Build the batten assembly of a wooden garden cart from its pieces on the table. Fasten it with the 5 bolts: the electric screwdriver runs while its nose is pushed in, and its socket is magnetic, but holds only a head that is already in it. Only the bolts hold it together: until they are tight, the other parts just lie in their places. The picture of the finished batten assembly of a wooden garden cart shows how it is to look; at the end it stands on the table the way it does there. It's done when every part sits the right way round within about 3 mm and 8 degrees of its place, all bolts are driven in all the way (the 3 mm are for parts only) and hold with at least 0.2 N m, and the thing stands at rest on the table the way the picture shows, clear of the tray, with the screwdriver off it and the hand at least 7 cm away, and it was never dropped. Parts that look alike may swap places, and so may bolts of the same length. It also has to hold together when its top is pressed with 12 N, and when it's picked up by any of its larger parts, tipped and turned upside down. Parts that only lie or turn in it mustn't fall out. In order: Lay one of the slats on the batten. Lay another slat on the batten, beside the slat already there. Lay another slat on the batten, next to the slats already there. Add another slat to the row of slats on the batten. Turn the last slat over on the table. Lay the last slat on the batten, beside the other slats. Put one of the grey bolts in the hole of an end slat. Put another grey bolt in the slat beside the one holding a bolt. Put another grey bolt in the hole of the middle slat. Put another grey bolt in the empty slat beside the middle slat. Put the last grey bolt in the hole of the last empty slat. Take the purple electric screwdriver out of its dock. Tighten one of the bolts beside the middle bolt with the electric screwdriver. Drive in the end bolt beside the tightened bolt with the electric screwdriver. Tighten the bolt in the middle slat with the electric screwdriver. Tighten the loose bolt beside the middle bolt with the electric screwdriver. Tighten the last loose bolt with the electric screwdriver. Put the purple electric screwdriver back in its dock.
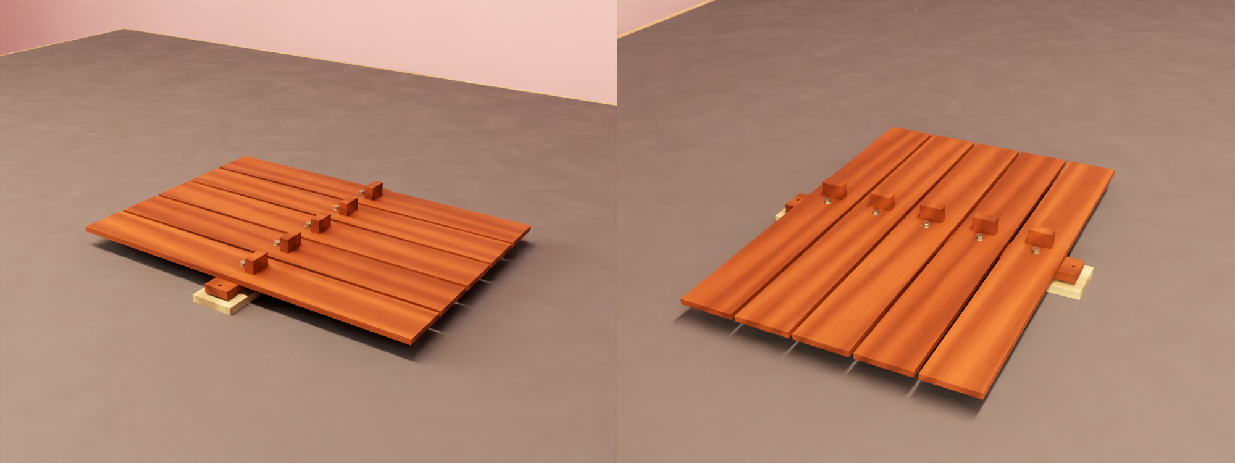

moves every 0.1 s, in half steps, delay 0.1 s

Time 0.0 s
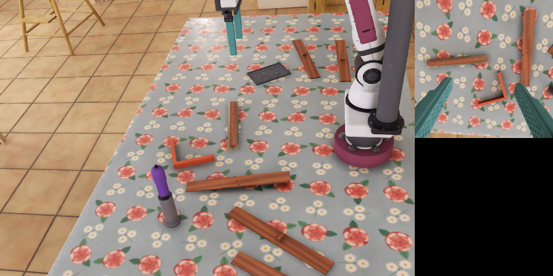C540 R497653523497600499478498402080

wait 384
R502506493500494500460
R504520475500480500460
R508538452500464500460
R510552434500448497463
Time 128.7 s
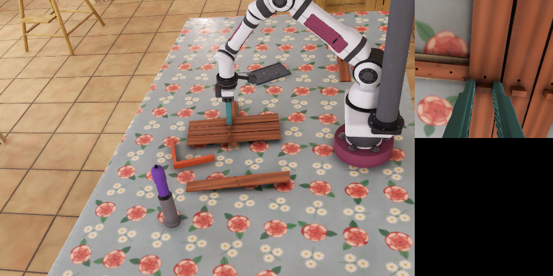C540 R483740552490600499497499400029

R500492500
R500468500
R510450507500504500503
R527444521500512500500
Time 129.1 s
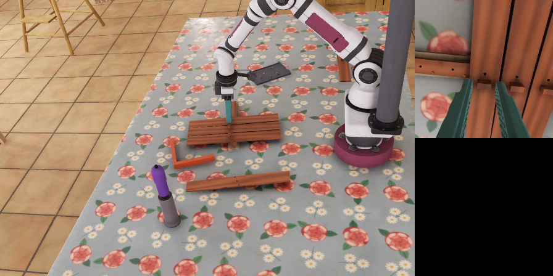C540 R484734553490600499496499400029

R549456536500520500500
R571476551500530500500
R587494562499536499500
R592500565500540497500
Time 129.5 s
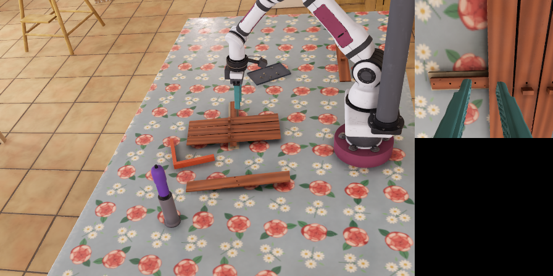C540 R497728562489599500477498403032

R592502565500540497500
R593500566500540497500
R592500568500540497500
R592500565501540499500
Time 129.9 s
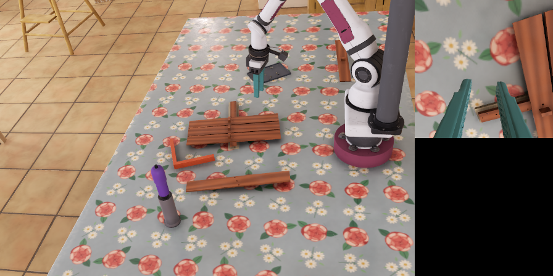C540 R515728576490599502451497413032

R592502565503540497500
R593500566502540496500
R593500566500540497500
R595502568500540497500
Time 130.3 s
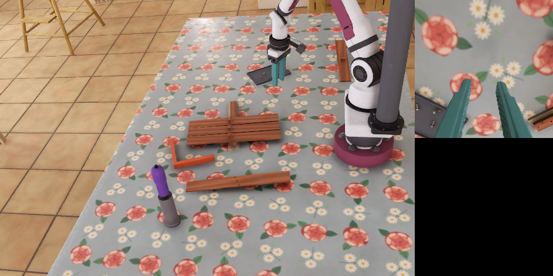C540 R533728589491599505429497430032

R593502569503540497500
R593500569503540497500
R595500568501540499500
R595502568500540497500
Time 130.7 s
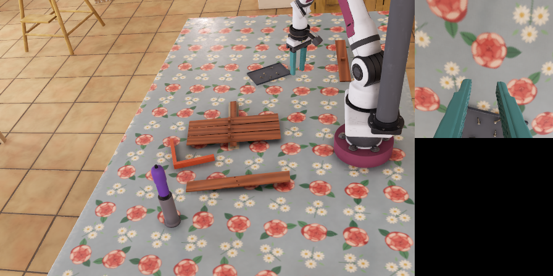C540 R552728603493599507412497452032

R595502568500540497500
R593504566502540496500
R595502568503540497500
R595502568503540497500
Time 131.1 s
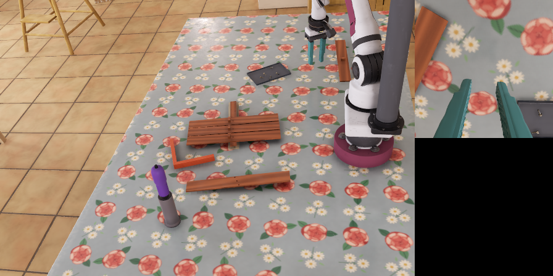C540 R571729616496600508402497478032

R595502568501540499500
R592502565501540499500
R587508562501538499500
R573520553501532499500
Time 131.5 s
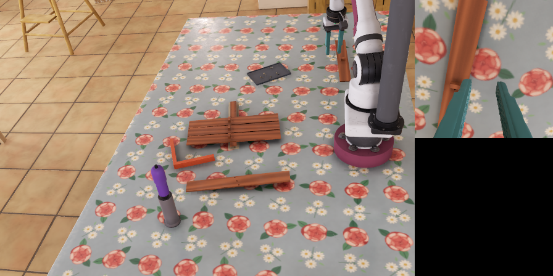C540 R589729630498600509400497506032

R552530539503522497500
R527534521
R510528507501504499500
hold
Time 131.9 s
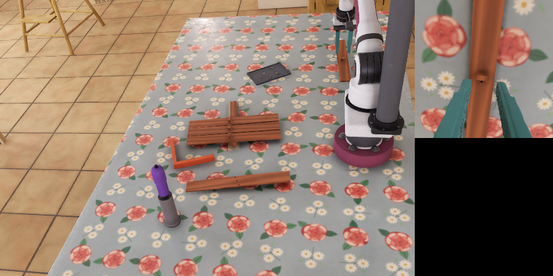C540 R596735635499600509401498516032

hold
R499500501
hold
hold
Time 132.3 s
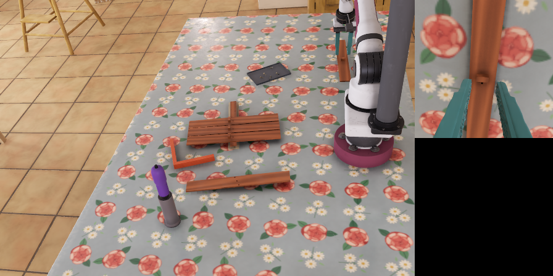C540 R596736635500600509401498516032

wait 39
R503510500
R504524499
R504532499
R501530499500498500500
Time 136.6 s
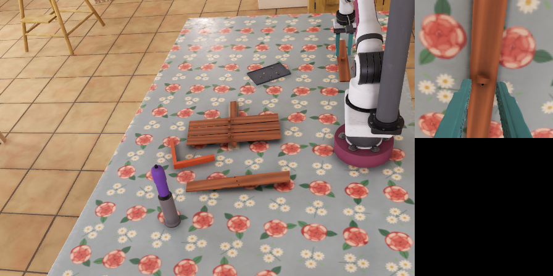C540 R596739635499600509401498516032

R501524501
R501518501
R500510500
hold
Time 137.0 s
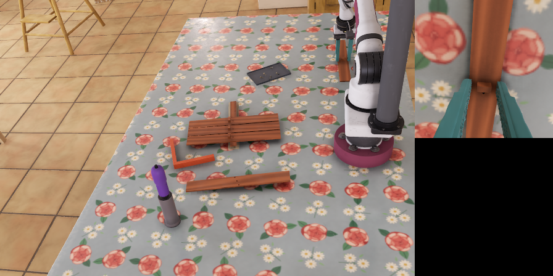C540 R597743635499600509401498515032

hold
R500502500500500500468
hold
hold
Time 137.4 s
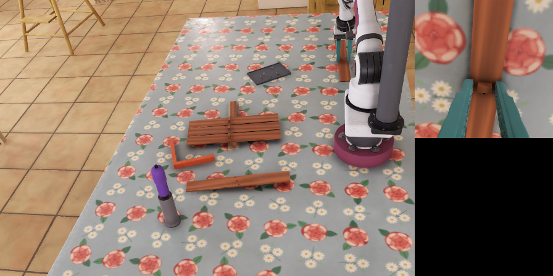C540 R597743635500600509401498515017

hold
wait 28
R500488500
R499462499
R486440491500506500500
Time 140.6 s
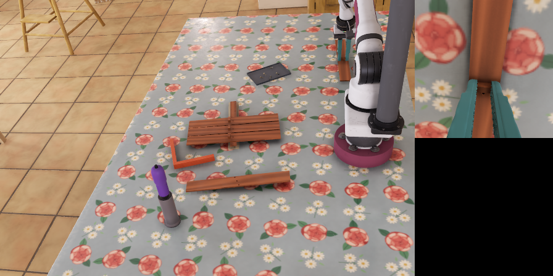C540 R597740635500600510401498515017

R461436476500514500500
R437452460499524499500
R414474448497530500500
R402492441499534501500
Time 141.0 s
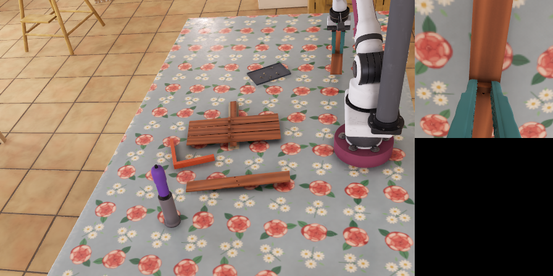C540 R585730628502599510404499529017

R398498439499536501500
R399500438497536503500
R399500438497536503500
R398500436500538503500
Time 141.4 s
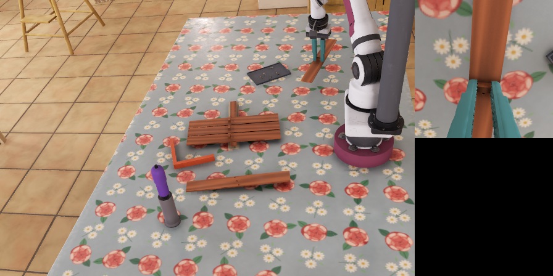C540 R565730616504599509415499553017

R398500436499538501500
R398500436499536501500
R398502436497536503500
R398502436498536504500
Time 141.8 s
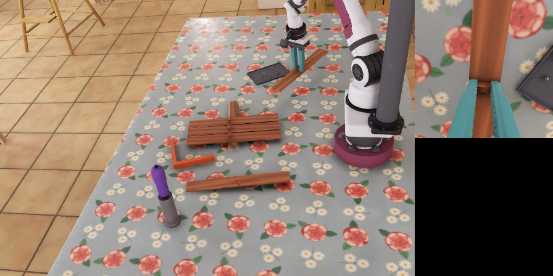C540 R545730604507599508431499573017

R398500436500538503500
R398498436499538501500
R399498435499536501500
R399500435497536503500
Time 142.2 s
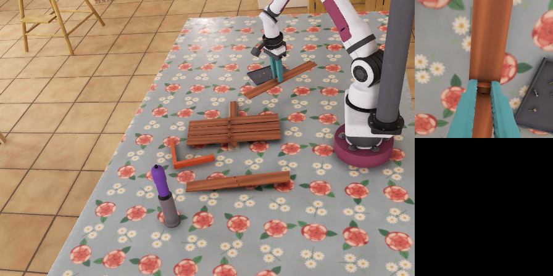C540 R525730591509599506453499588017

R398498436500536503500
R399498438500538503500
R401500436500538503500
R399500438497536503500
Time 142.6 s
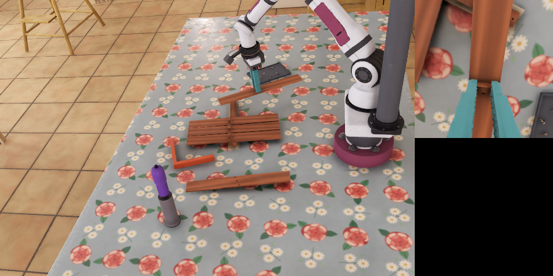C540 R505729579510599504477498597017

R399500438497536503500
R409508442500534503500
R424522450500528503500
R449534465500518503500
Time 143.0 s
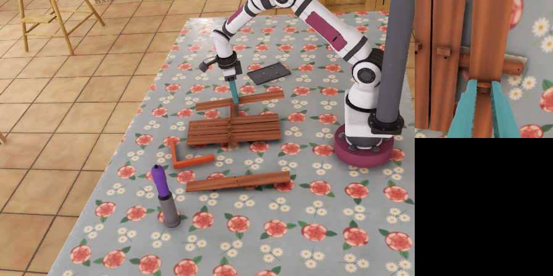C540 R487731568511599502500498600017

R474536483
R492528494
R499514499
R500504500
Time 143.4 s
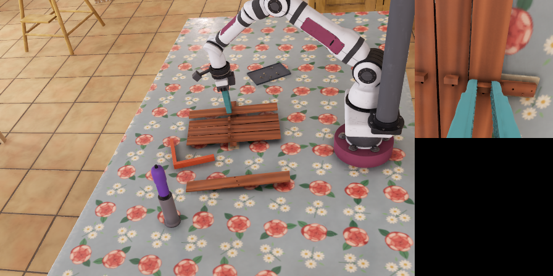C540 R484737565510600501503498600017

hold
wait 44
R500502500500502500500
R500508500
R499512501
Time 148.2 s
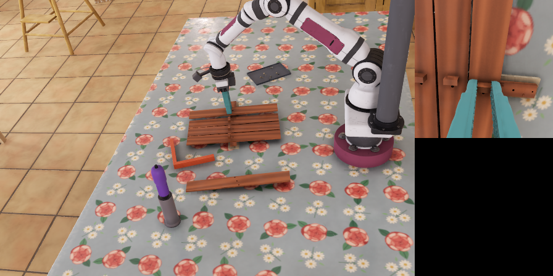C540 R484737565510600501504499600017

R499512501
R500510500
R500508500
R500506500
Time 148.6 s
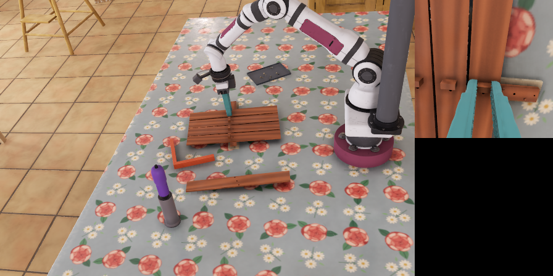C540 R484740566510600501504499600017

hold
hold
hold
hold
hold
hold
hold
hold
hold
hold
hold
hold
hold
hold
hold
R500504500
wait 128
R500504500500502500515
R500504500500502500512
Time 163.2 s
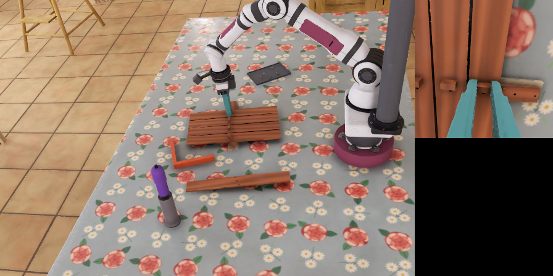C540 R484740566510600501504498600017

hold
hold
hold
R501482499
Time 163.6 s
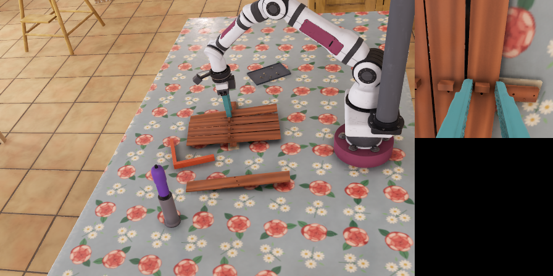C540 R484740566510600501505498600029

R501458499500498500526
R508444485499482501500
R517448465499462501500
R531464439499436501500
